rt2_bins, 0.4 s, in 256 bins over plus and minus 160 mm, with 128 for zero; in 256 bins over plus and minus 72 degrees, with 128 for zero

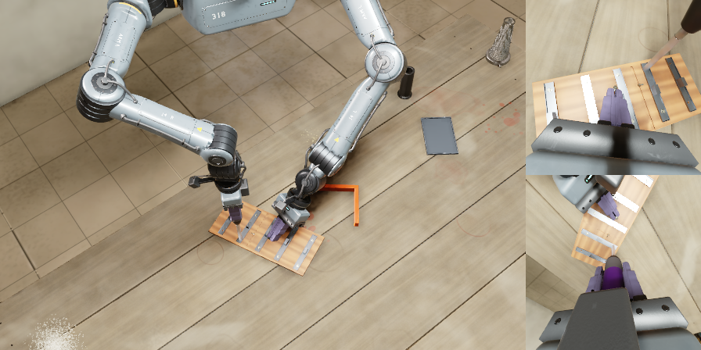R 463 -166 170, 0 1 -100, 99 -15 0, 34. L 493 -73 26, 22 -61 -76, -94 -34 0, 2. Base. Camera 1356 -250 1563, -57 11 -81, 28 96 -7

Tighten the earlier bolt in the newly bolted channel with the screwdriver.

0 124 132 144 128 128 129 255 128 128 128 128 128 128 255 128 128 128
